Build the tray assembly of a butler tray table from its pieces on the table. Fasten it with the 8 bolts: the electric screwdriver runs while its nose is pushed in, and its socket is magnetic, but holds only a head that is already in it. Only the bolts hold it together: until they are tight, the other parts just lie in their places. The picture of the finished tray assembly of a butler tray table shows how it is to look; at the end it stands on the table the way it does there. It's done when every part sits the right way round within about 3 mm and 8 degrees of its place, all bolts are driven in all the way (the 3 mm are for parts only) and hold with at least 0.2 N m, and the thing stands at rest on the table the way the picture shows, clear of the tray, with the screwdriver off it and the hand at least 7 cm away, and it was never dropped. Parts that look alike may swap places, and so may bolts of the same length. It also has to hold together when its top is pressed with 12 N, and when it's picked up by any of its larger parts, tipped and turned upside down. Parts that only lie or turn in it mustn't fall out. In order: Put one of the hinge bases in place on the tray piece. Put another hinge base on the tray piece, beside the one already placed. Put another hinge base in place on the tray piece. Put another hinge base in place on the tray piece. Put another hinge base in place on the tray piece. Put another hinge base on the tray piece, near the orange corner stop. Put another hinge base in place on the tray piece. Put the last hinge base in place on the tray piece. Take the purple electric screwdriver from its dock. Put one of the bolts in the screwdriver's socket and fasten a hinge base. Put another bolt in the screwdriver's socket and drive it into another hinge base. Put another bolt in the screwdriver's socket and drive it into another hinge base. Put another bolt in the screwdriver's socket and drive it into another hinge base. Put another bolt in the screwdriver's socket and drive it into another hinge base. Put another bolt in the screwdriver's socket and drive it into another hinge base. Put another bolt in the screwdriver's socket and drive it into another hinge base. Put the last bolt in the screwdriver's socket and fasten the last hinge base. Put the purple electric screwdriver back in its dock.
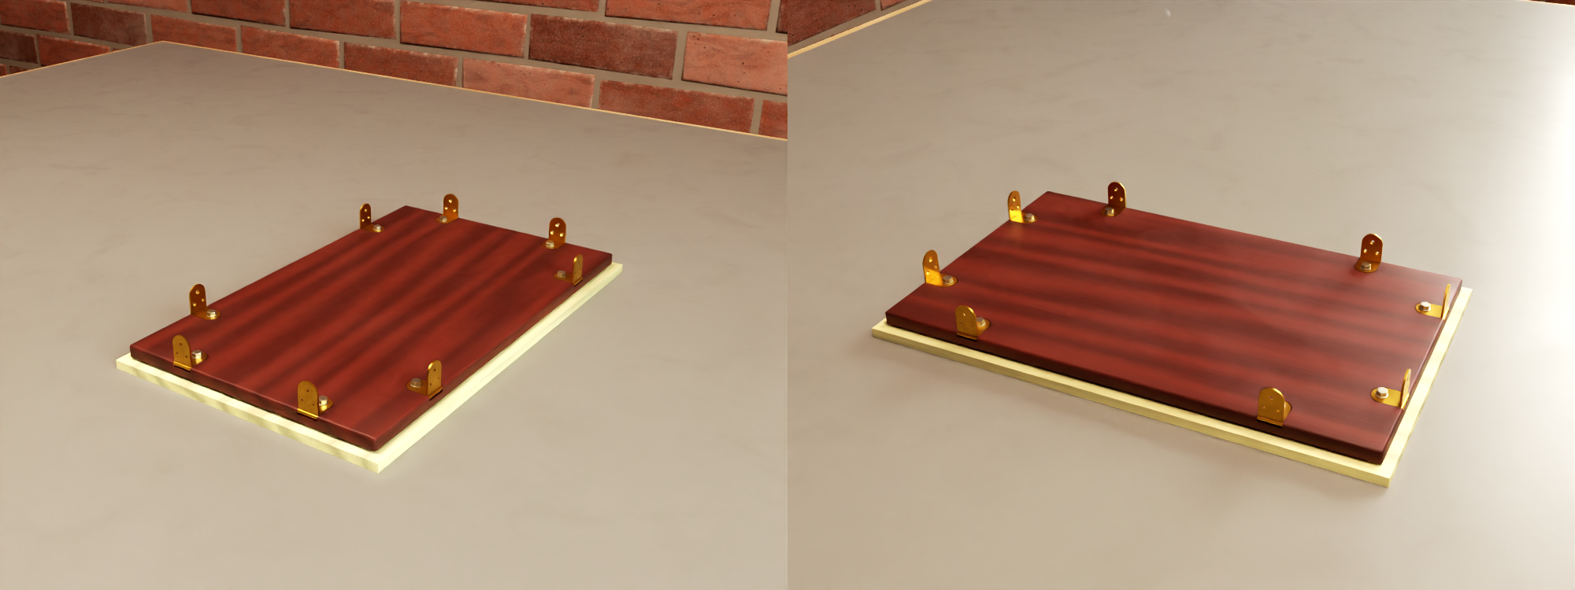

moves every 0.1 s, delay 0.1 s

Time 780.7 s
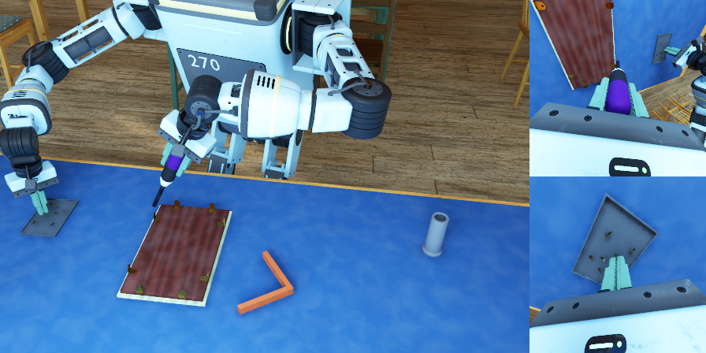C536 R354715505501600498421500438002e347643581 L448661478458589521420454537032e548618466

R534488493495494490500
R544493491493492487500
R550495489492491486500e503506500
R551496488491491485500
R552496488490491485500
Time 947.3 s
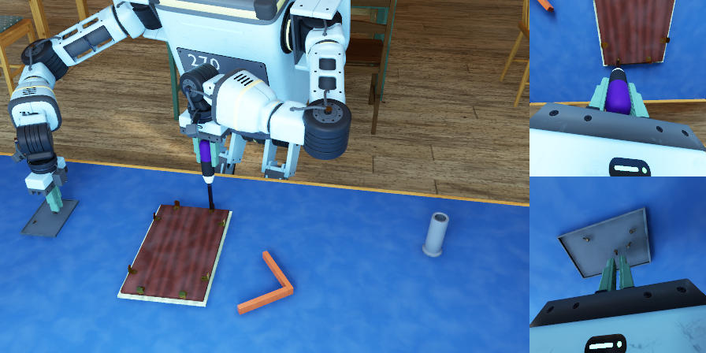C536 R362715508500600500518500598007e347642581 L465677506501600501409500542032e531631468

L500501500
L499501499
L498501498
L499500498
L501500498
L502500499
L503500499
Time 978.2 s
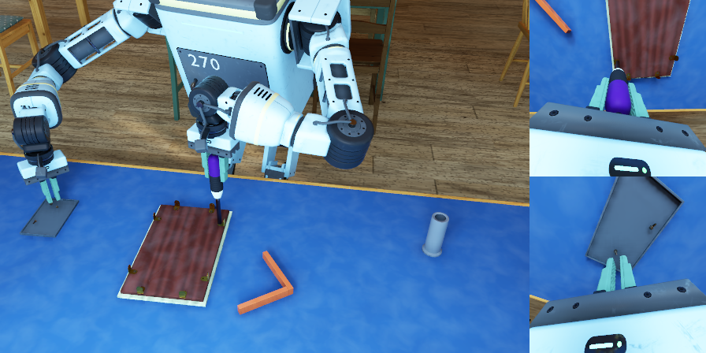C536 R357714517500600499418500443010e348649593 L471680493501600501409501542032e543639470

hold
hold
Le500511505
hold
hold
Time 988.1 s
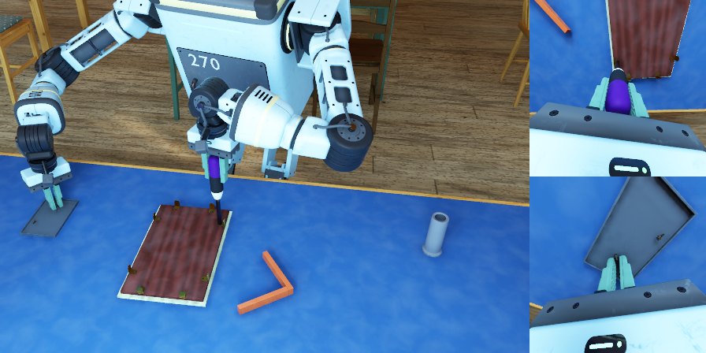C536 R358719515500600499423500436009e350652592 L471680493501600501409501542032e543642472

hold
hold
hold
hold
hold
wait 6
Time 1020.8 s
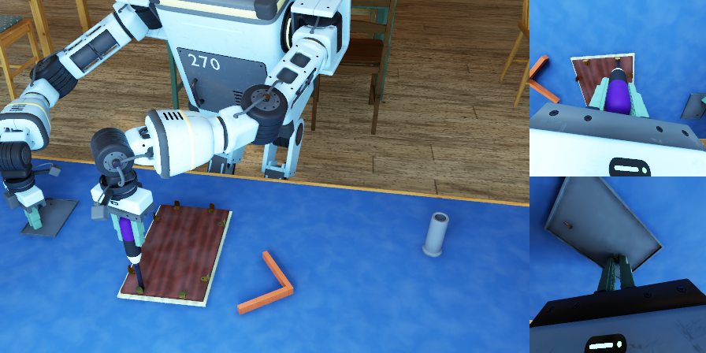C536 R351719496501600500574500433009e354649571 L431680439501600500409501542032e498627476

hold
hold
R500501500500500500491
hold
hold
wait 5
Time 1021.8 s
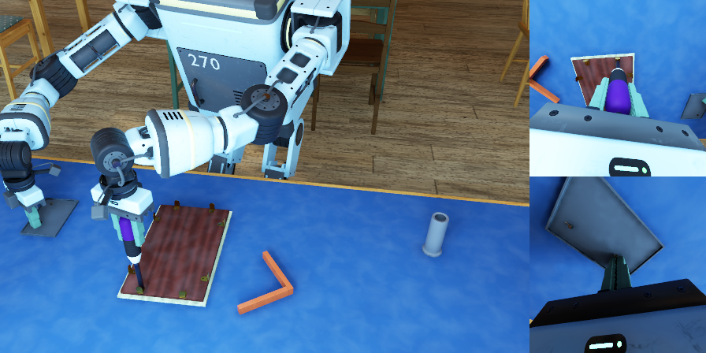C536 R351719496500600500574500432002e354649572 L431680439501600500409501542032e498627476

hold
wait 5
L501505502499500500500
R500500499 L502504509493500501500
R500498499 L503503516488500501500
R499496499 L504504519485500502500
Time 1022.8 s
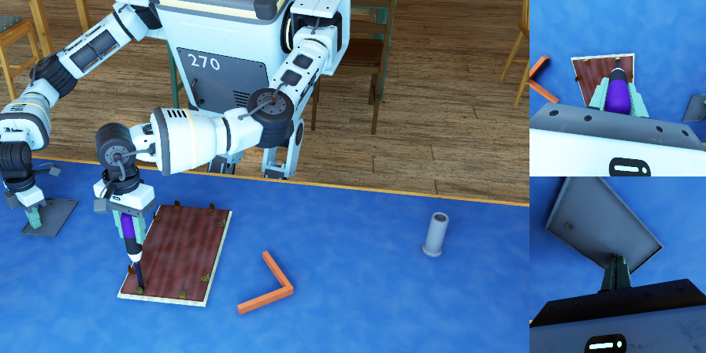C536 R351719496501600500574500433002e354649571 L431680442500600493409503542032e502628474

R499494500 L504505520483500502500
R499494500 L504507520483500502500
R499494500 L503506518485500502500
R499495500 L503503511490500501500
R500497500 L502499505496500501500
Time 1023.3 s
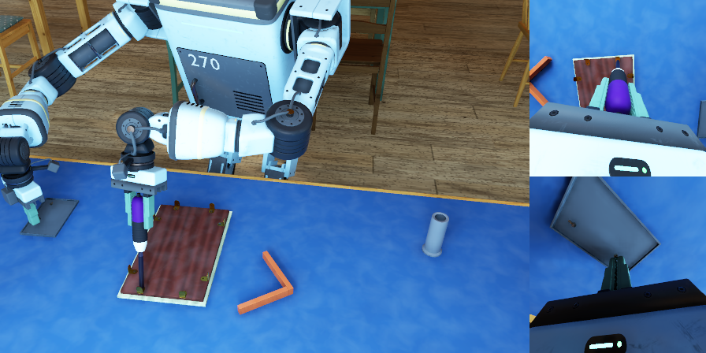C536 R351716496501600500574499433002e353648572 L433682453496593464409511540032e512634472

R500499500e499496499 L501493501499500500500
L500487501
L499485501
L499489501
hold
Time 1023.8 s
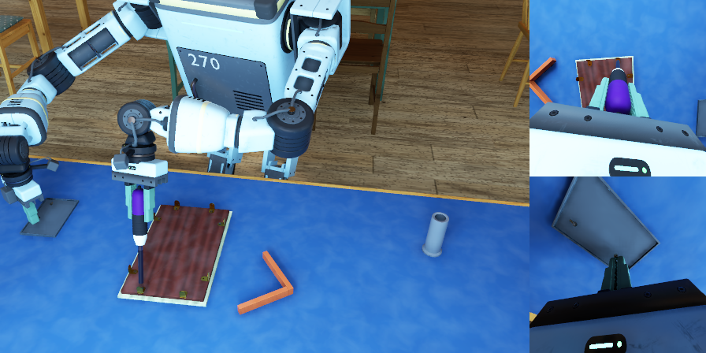C536 R350716496501600500574500433002e353647572 L433677453496593462409512540032e513633472

L500498500
hold
R500500500
L500499500
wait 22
R500499500
R501495500
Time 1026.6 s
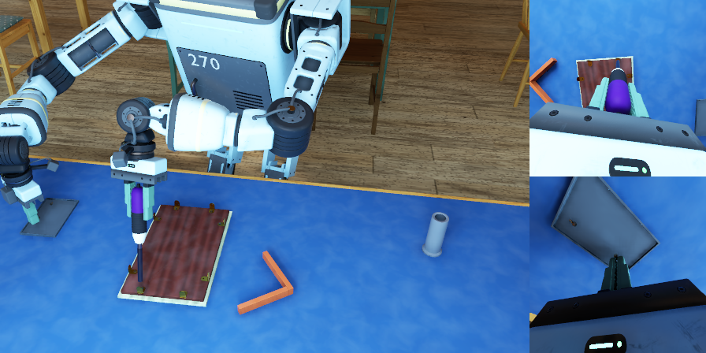C536 R350716496501600500574500433002e353647572 L433676453496593463409512540032e512632472

R506491500500503498500 L501498502500500501500e502497498
R515488499498507495500 L502496504502500502500
R528489498497513492500 L505494510506501504500
R543491497497520487500 L509491518511502507500
R554494496497524483500 L514490525515503511500
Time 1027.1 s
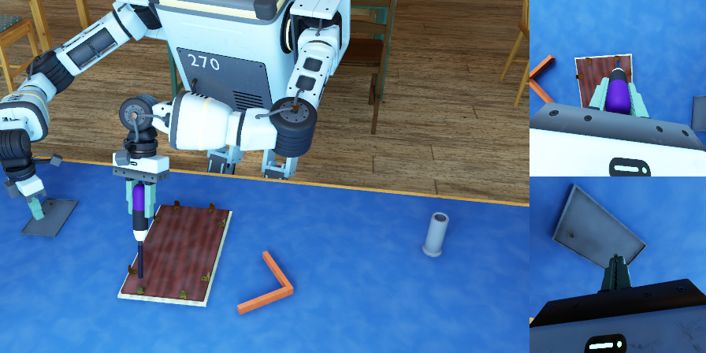C536 R357711495507600497566493425002e352647574 L434675455493594466409507541032e515632471

R557495495498525482500e505514508 L518489531518503513500
R558496495499526480500 L520487534521503514500
R558495495500526479500 L518485534522504513500e538512502
R558495496502525479500 L516486532520504512500
R557495496504524478500 L512488528517503510500
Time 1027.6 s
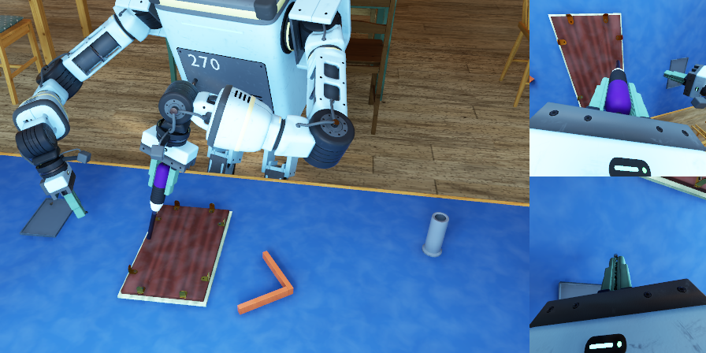C536 R387708493536592484519476405002e356656578 L443669471469595501414472542032e534638470

R557494496505523477500 L509493521513502507500
R557493497506522477500 L505497513508501505500
R554493497507520478500e516519505 L502499507
R546496497507516480500 L500499502501500501500
R535498497506512485500
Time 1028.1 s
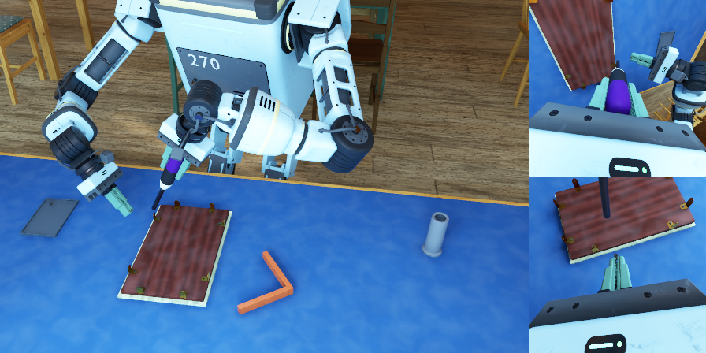C536 R418705491561574472470489405002e364667581 L447666481458589520420454538032e543643472

R522501497503507491500
R510502498501503496500
R504501500 L500500500
hold
hold
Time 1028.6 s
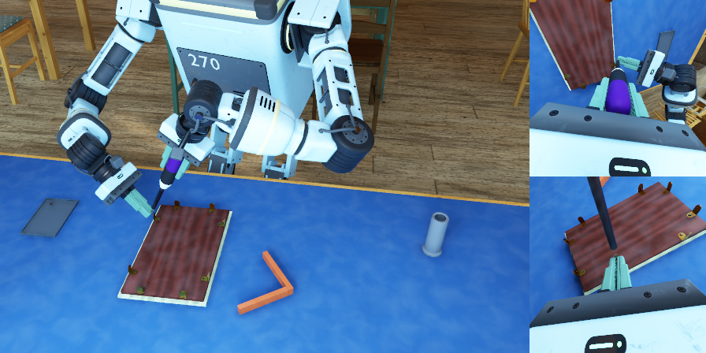C536 R429705489569565468458500409002e369672581 L447666481458589520420454538032e543643472

hold
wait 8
L499501500
L498504502
L497505502
L498504502
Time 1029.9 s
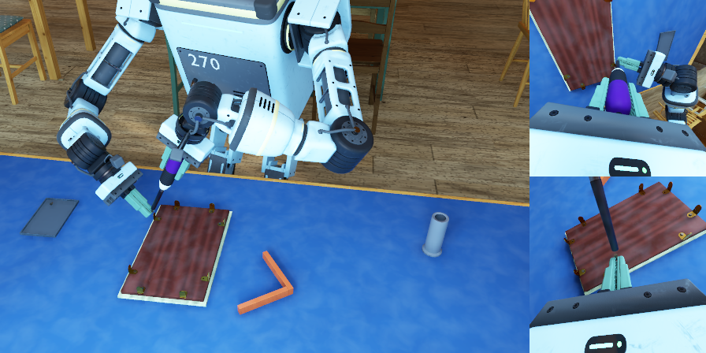C536 R429705489569565468458500409002e369672581 L447667481458589520420454538032e542643472

L499503501505489498500
L499503501514473494500
L499501501519462492500
L499501500520460491500
R500499500 L499500500508482496500
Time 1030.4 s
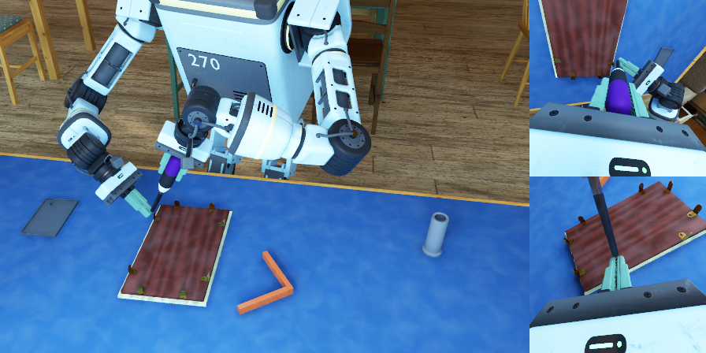C536 R429705490569565468458500409002e369672581 L446669482458588521410457500032e542646474

L499500501492517504500e500495498
L500499501481540509500
L501500501477547511500
L502500501477548511500
L501500499477547510500
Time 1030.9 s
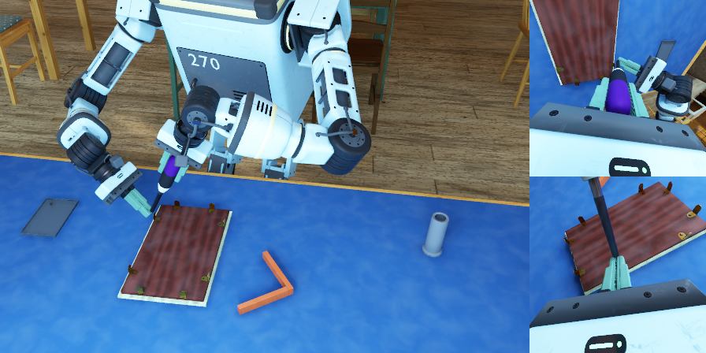C536 R429705490569565468458500409001e369671581 L446669482458588520418453532032e542645473

L500500498480542509500
L499500498484534507500
L499500500495509502500
L499499501510478495500
L500499501520458491500e500503501
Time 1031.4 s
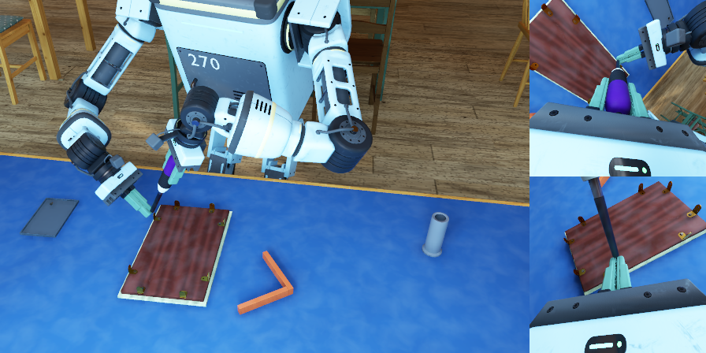C536 R429705489568565468458500409001e369671581 L446669482459589520460463584032e542643472

L500500501523453490500
L500500501523453490500
L500499501523453490500
L500499501517465492500
L500500500508484496500
